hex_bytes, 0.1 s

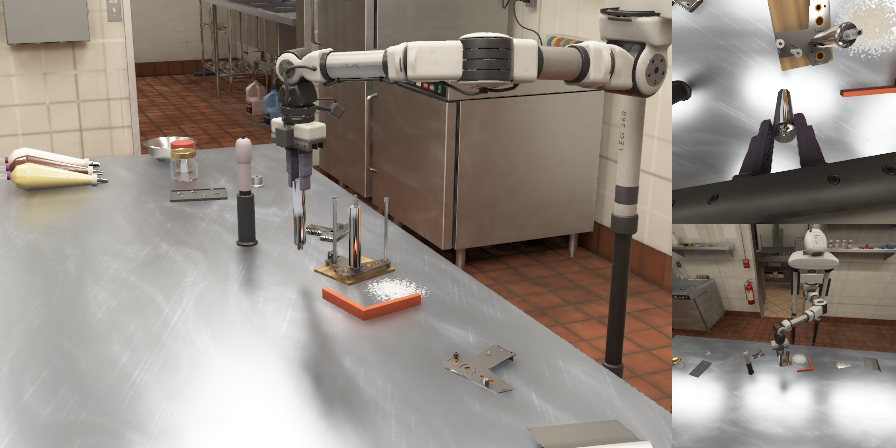R -74 455 1716, 0 100 0, 67 0 -74, 24. Base. Camera 648, 0 30 95, 100 1 0

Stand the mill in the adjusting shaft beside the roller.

800800800800800800DF97AB8B37FE
